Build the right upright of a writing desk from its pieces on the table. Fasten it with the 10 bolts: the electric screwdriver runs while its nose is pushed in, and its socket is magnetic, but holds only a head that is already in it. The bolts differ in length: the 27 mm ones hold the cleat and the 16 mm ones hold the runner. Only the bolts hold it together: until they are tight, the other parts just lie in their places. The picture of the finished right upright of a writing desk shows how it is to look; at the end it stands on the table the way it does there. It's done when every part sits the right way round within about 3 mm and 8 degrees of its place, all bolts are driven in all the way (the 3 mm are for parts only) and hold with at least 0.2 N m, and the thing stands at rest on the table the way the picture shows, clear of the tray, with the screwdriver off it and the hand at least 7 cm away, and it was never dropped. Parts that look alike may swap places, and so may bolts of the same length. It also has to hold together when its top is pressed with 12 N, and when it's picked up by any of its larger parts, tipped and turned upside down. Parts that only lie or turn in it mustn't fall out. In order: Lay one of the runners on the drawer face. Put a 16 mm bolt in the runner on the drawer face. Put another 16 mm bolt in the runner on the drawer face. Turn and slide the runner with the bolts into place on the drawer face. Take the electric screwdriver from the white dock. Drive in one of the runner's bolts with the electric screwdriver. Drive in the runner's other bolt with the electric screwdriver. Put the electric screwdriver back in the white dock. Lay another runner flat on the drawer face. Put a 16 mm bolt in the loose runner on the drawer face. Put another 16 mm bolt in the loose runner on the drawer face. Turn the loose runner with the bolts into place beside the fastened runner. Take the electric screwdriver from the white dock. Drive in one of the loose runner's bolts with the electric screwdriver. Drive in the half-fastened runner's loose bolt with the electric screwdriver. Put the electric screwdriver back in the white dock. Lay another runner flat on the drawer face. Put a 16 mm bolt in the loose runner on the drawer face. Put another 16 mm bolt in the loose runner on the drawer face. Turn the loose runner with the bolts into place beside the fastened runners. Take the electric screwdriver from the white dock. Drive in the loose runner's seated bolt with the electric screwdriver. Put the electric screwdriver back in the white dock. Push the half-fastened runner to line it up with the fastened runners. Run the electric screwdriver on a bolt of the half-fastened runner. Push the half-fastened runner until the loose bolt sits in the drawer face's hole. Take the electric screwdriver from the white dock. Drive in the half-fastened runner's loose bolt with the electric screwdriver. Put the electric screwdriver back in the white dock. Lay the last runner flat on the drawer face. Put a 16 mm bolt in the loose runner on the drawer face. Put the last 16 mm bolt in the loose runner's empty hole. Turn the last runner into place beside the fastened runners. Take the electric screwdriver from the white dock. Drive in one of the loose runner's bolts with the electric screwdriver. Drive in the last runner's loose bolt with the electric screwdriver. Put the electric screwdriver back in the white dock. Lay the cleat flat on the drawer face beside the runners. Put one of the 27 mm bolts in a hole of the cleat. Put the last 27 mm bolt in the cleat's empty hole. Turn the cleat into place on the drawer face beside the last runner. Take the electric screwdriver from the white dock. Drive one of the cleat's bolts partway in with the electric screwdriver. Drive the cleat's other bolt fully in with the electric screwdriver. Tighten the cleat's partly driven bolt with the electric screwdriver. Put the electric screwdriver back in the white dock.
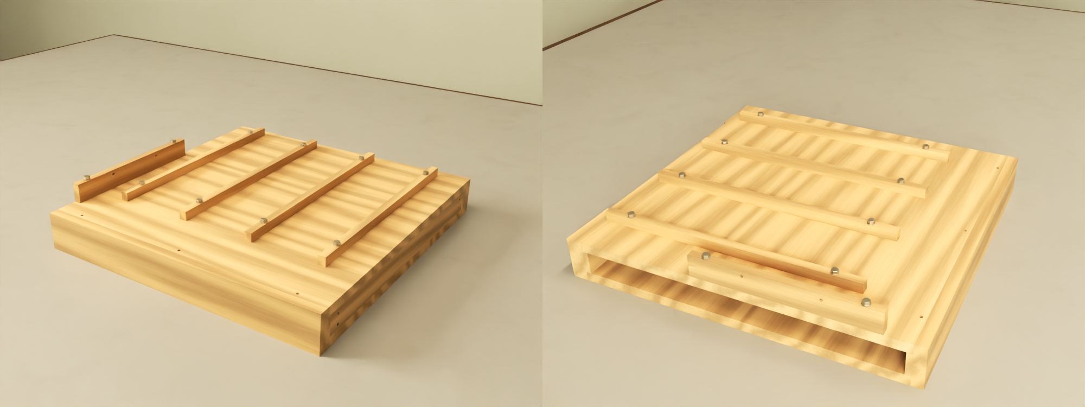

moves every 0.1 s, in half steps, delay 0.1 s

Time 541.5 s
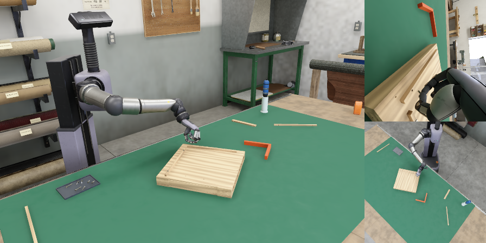C522 R506649554483588456593500464000t515534590i516545591m505536558r492535552e424595548

hold
hold
hold
hold
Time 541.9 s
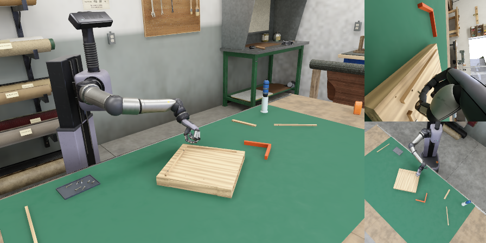C522 R506649554483588456593500464000t515534590i516545591m505536558r492535552e424595548

hold
R498498501497500502500
R500498503489500505500
R501498504481498508500
R502500506474498511500
R502500506469498512500
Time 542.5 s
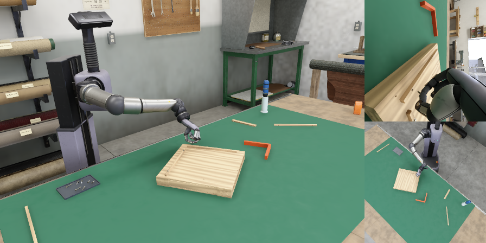C522 R506649554481585451594501465000t515534590i516545591m505536558r492535552e425595549

R500500507468498513500
R500500507468498513500e528508532
R500498507466498514500
R500500507466498514500
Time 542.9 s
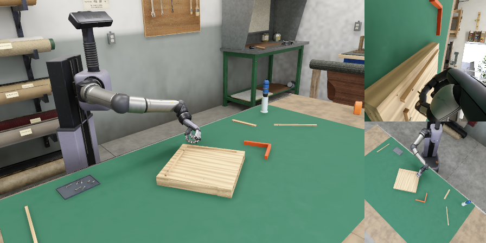C522 R506649554476574437594501466000t515534590i516545591m505536558r492535552e429595554

R500502507466498514500e530498535
R500502507468500513500i500499499
R500500507468500513500e532486541
R501498504468500513500e531482544
